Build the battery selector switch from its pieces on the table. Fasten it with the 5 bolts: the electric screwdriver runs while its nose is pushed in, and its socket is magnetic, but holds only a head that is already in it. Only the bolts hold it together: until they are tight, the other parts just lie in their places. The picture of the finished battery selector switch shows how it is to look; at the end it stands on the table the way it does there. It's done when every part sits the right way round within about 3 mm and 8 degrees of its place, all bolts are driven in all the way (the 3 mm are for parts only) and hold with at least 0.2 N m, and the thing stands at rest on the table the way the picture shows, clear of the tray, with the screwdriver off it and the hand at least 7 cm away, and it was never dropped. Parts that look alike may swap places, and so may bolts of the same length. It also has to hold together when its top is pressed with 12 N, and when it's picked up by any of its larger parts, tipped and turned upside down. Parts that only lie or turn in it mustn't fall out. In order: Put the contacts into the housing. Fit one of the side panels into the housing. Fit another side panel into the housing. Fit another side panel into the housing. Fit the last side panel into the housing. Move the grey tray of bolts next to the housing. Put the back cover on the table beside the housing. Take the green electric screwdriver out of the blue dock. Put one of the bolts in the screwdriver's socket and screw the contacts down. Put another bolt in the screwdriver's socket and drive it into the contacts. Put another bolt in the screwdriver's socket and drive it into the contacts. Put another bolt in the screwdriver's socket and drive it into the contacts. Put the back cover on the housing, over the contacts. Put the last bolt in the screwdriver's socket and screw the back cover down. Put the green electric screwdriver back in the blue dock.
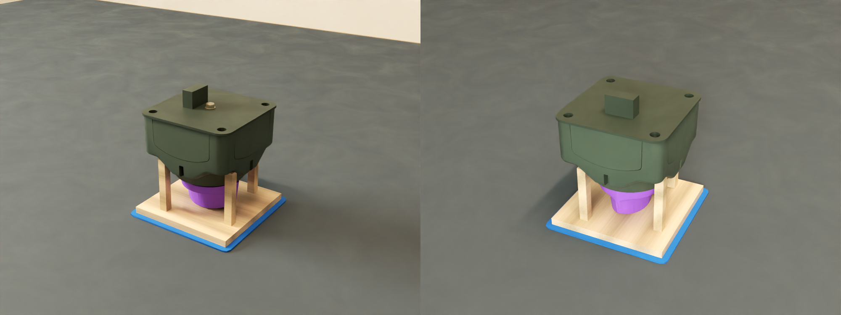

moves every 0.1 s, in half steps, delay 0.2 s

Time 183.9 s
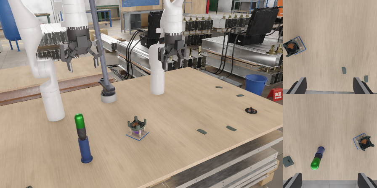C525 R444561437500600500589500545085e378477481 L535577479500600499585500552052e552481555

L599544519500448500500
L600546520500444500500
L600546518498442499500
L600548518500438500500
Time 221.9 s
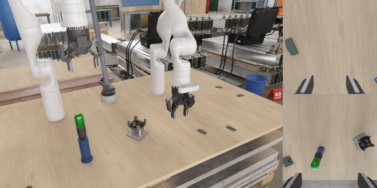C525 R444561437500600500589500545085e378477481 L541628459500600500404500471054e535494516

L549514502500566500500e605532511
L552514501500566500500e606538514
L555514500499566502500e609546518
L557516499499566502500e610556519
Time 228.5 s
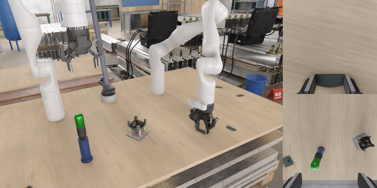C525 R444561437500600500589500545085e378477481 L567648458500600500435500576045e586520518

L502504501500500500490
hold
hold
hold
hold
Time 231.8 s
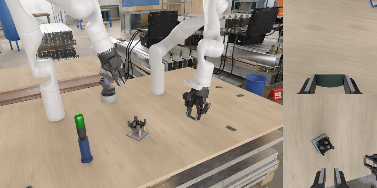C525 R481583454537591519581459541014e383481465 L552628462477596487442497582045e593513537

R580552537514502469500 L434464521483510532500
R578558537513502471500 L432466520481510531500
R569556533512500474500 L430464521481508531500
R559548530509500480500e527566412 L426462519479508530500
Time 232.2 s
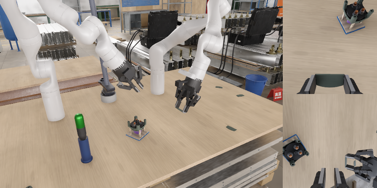C525 R496593461553581527572441536014e386487453 L540621466459589479448496585045e600516547

R545534522505500487500e522558430 L429464518481508526500
R530524516503500490500 L436468518486506522500
R519514508 L452476513490504515500
R509510505 L466484509493502510500
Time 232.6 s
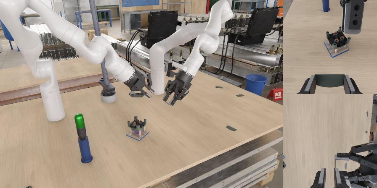C525 R507602467562572532564431533014e393500436 L525613470442576470454499589045e608524556

R506504501 L478490506
R503504499 L486496504
R504502502 L492498502
L495498502
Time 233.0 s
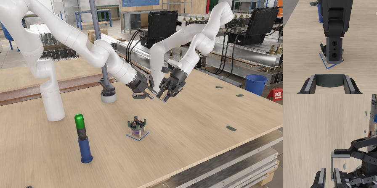C525 R509604468563571532563429532014e395503433 L519610472437571468455500589045e610526558

L496498500
R501500498
hold
L500500500
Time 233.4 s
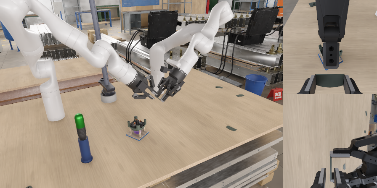C525 R510604468563571532563429532014e395503433 L518610472437571468455500589045e610525558

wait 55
R504502502
R507508504
R511512506
R511512506
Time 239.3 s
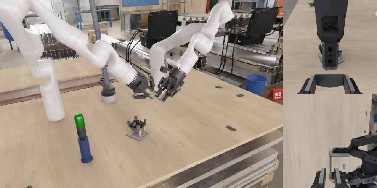C525 R510604468563571531563429532014e395503433 L518610472437571468455500589045e610525558

R509508505
R507506504
R506504501
R504504500
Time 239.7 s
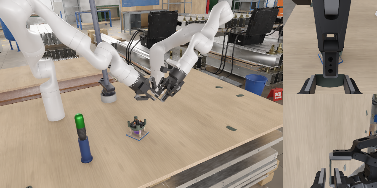C525 R512607469563571532563429532014e399504433 L518610472437571468455500589045e610525558

R503502499
R503502499
R502500501500500500486
R502500501
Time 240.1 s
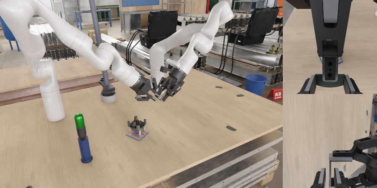C525 R513608469563571532563430532014e400505432 L518610472437571468455500589045e610525558

hold
hold
R500500500 L500500500500502500515
hold
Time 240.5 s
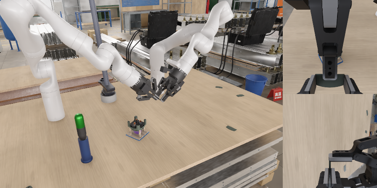C525 R513608469563571532563430532002e400505432 L518610472437571468455500589045e610525558

hold
R500500500500500500500 L499500502500500500500
hold
hold
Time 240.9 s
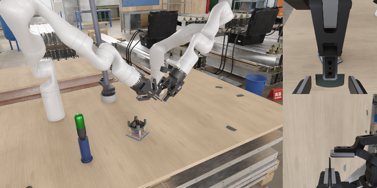C525 R513608470563571532563430532002e400505433 L518610472437571468455500589060e610526558

hold
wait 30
R498498499 L503498499
R496496498
R491492495 L505494503
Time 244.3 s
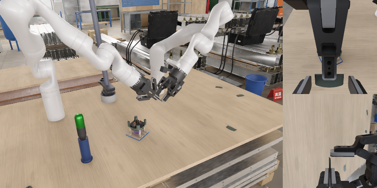C525 R513608469563571531563429532002e400505433 L518610472437571468455500589060e610525558

R488488493499500502500 L508490507
R473490490487492511500 L514486508
R458496489474484522500 L518484505500500500494
R449512489466476534500 L538486505504498497500
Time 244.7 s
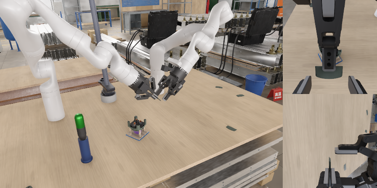C525 R510606468560574530565433536002e398501436 L519608473437571468455500589060e610525561

R448528490459472542500 L563492502507498492500
R454540493458468548500 L587504495510496485500
R461544492460466549500 L601520491515496481500
R471546491466470545500 L609530488517496477500e489486483
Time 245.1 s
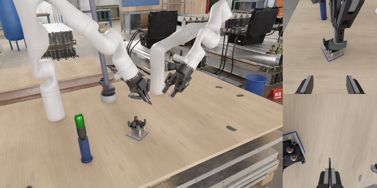C525 R501610466538591520569458560002e404493450 L529606473440574469454499589054e611524565

R478544495473476538500 L609536484518494476500
R488538498480480528500 L607538483519492474500
R494532499487486520500 L609540484521492470500
R498524499493492512500 L609542484519492469500
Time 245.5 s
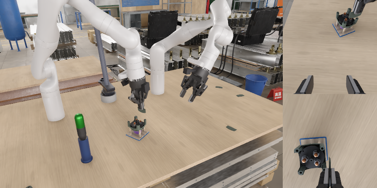C525 R495619465505600503561494579002e424497461 L554613470456587477449496586054e607520561

R500516500 L609542484519492469500
R500508500 L609544484519492469500
R499506502 L607542483516492470500e487506441
L608544481515492472500
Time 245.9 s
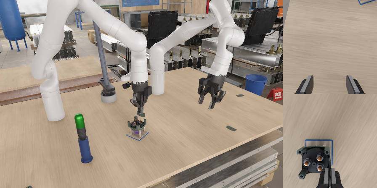C525 R495623464500600500558500581002e429499462 L574620468473595487444496583054e604518554

R500502500 L605546482514492474500
R500502500 L589544482512494477500
L571542486508496481500
L546538491505498487500
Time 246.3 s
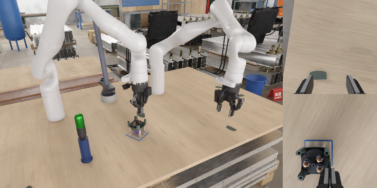C525 R495623465500600500558500581002e429499462 L596629464492600496439498579054e602521542

L528532495503498490500
L511520497
L504508500
hold
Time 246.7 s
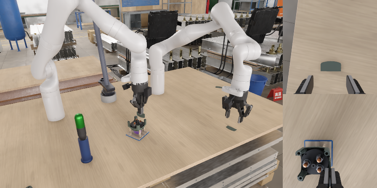C525 R495623465500600500558500581002e429500461 L605637462499600500437500578054e602525535

hold
hold
hold
hold
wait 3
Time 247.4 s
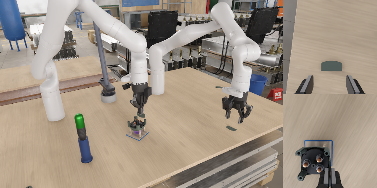C525 R495623465500600500558500581002e429500461 L605637462500600500437500578054e602525535

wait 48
R500502500
R498504499501502498500
R498506499504502497500
R499504497
R502504501
R500504500
